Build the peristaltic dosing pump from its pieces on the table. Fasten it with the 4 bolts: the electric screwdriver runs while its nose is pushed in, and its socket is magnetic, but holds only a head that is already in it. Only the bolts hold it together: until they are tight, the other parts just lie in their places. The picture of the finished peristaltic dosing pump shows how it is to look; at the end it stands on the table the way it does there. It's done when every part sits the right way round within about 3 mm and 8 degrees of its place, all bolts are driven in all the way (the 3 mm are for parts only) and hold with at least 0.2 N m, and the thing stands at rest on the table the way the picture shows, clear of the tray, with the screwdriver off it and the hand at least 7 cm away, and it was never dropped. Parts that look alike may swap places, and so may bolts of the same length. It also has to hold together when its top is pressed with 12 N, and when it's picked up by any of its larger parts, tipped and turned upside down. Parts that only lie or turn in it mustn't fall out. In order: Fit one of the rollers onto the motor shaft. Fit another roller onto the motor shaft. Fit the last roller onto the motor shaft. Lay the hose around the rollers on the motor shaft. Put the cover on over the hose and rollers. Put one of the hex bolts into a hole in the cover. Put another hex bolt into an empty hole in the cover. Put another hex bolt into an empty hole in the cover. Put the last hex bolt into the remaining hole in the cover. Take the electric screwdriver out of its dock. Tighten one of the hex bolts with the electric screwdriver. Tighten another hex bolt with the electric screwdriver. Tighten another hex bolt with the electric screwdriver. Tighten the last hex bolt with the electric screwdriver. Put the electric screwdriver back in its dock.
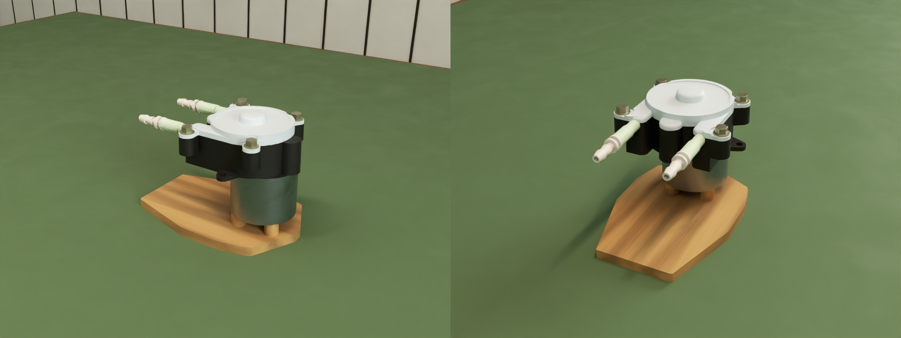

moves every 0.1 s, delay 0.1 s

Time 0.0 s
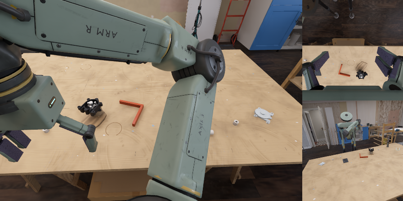C543 R458564284500600499400500494120e527544325

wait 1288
R500500500500500500460
R503501502500503500460e510495494
R508504504501508500460e524489485
R516507508502517500460
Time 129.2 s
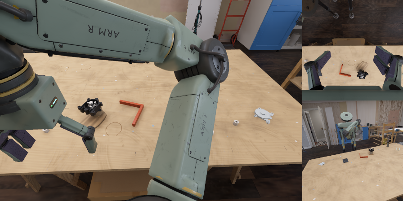C543 R459565284500600500400500498108e529543324

R523509511503526499460e539495477
R529512515503534499460
R535515517504539498460
R538517518504542497460
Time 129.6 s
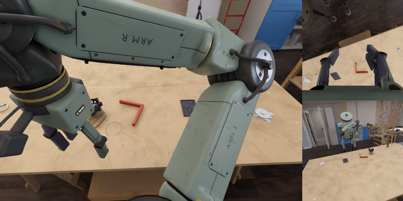C543 R471570291503600504411501545066e551540311

R538518518504542497464e544498459
R537518518503542496500
R538518518503543496500
R537517518502542495500
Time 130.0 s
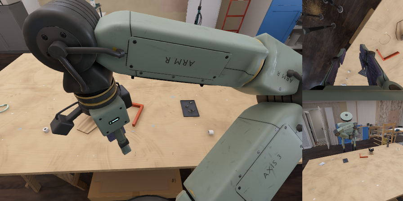C543 R485578298510599504449501586035e564541298

R537517518502542495500
R537518517501543495500
R537517516500542495500e513498469
R536517517499542495500
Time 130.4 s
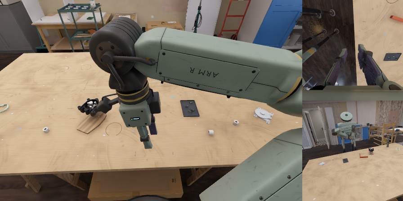C543 R503586306518598495518502598030e576539279

R535517517499542495500e508500480
R535516517498541495500e507503485
R536517519498542496500e507506487
R536516518497542496500e507507489
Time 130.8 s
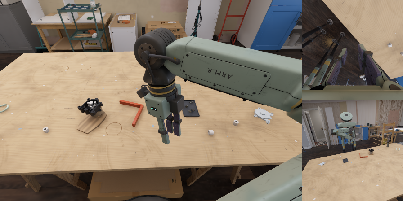C543 R519593314516596480573502568030e579540271

R535515517497542497500e507509490
R535516517496542498500e507511491
R535517517496542498500
R535518518496542499500
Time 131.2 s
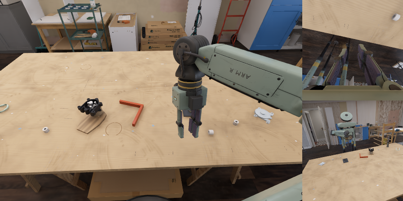C543 R532599320504594468598502520030e582544268

R536519518496543500500
R536518518496541500500
R536517519496542501500
R536517520497543502500
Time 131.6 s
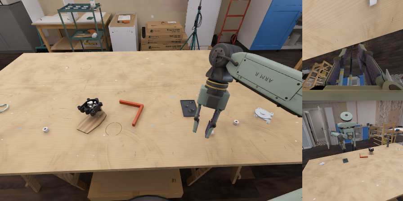C543 R549608329479591465587501450030e585548263

R536517520497542503500
R535518520498542503500
R534518520499542503500
R531518519499539503500
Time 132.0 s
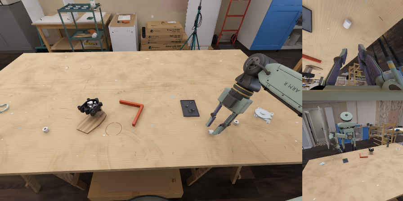C543 R563615337459589479547501412030e587552260

R526519517499534503500
R518519513500526502500
R509517509501517501500
R501513505501509501500
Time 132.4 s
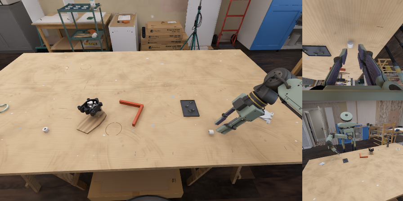C543 R573623343450587498504500400030e589558256

R497509502
R497505500
R499502500500500499500
R500500500
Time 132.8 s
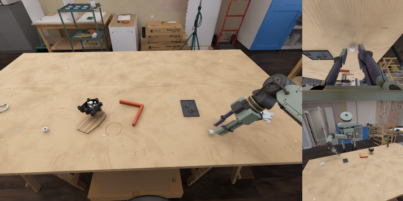C543 R572626344449586501499500400030e589560255

R500499500500500500500
hold
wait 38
R499501500
R497502500
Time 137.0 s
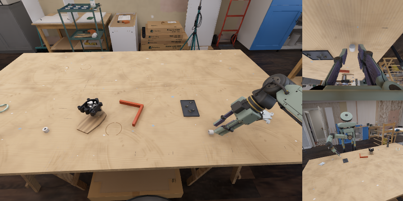C543 R572626344450586501498500400030e589559255

R495505500
R493507501
R491509501
R491509501
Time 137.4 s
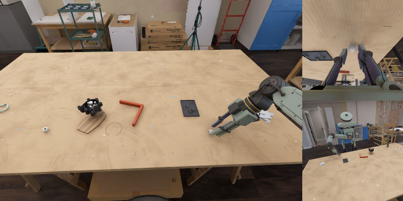C543 R569628344450586501498500400030e589560255

R494508501
R496506501
R497503500500499500500
hold
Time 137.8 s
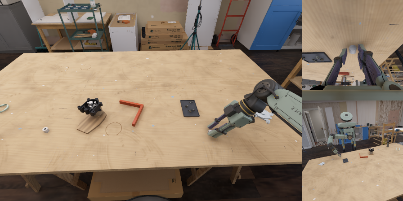C543 R567632345450586501498500400030e590561255

R500500500
R500500500500500500480
hold
hold
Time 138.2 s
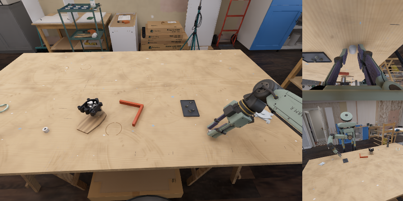C543 R567632345450586501499500400025e590561256

hold
hold
hold
hold
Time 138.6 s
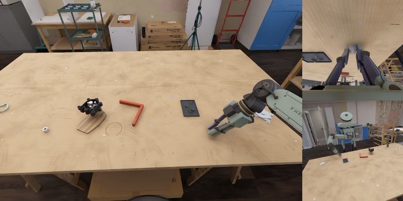C543 R567632345450586501499500400020e590561256

hold
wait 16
R501498500
R500494500
R497490502500497498500
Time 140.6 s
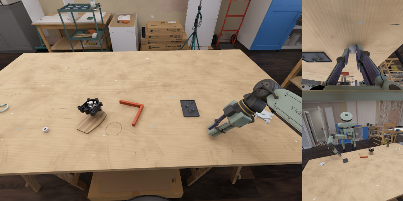C543 R567631345450586501499500400019e590561256

R492488504501492496500
R483488508502484491500
R475490512503477487500
R468493516505469484500
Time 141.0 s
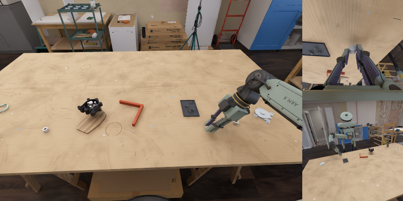C543 R562626347458591495516502401019e588557259

R464497519507465482500
R461498520509463482500e489493532
R460497521512463483500e492501527
R460498521515463485500
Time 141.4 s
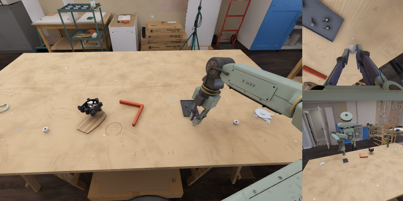C543 R546625354487599492564502423019e583550273

R459498522517462487500
R460498522519463490500
R460498522520463494500
R459498523520463497500
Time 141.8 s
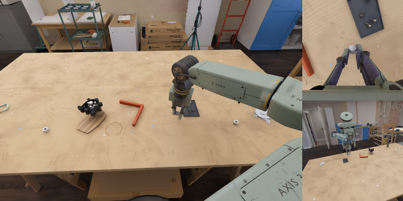C543 R529624364504599516595502469019e579549281

R457497524521462499500
R457497522521463502500
R457496520521463505500
R457497520521462508500
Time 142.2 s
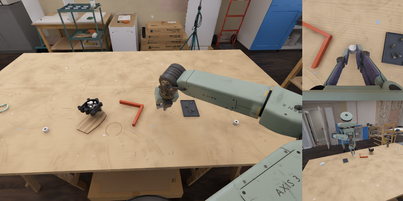C543 R510623373487589543597502525019e580554283

R457498521519462511500
R458498521517463513500
R460498519515465515500
R462500518513466516500e489574518
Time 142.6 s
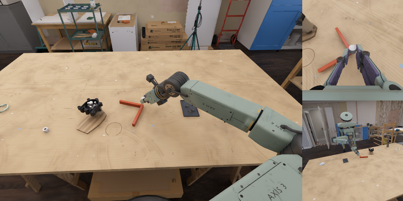C543 R491621381449572547569502573019e583573284

R465502516510468516500
R472506512507475513500
R479508508505483510500
R489509505503491505500
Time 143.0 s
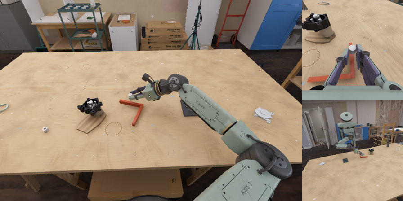C543 R477622387419553527532501595019e576600293

R496508502
R500505500
R500502500500500500500
hold
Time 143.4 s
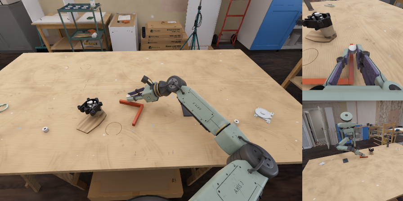C543 R476625388417550524527500596019e572606296

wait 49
R500501499
R499503498
R499505497
R500505498
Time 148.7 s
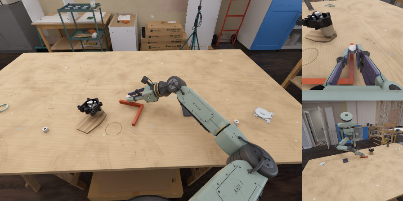C543 R475625387416550523527500596019e572606296

R501505499
R501505499
R500506499
R500505500
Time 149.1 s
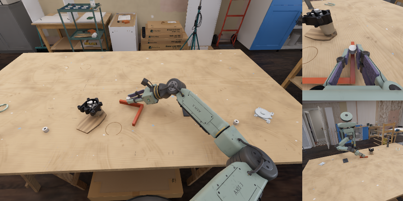C543 R476628387416550523527500596019e572608295

R500504501
R500504500
R500503500
R501503500
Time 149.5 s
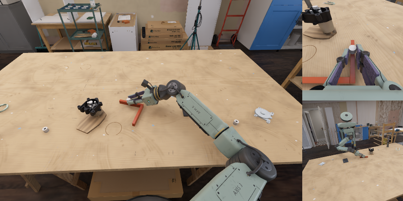C543 R475630387416550523527500596019e572609294

hold
R500500500
hold
hold
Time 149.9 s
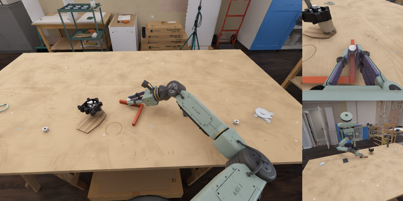C543 R476630387416550523527500596019e572609294

hold
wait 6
R500500500500500500515
R500500500500500500510
hold
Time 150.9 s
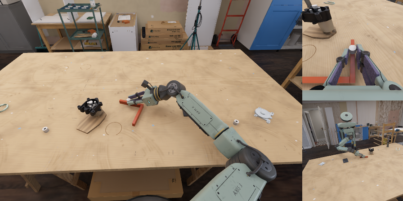C543 R476630387416550523527500596024e572609294

hold
hold
R500500500499500497500
R501499500498500493500
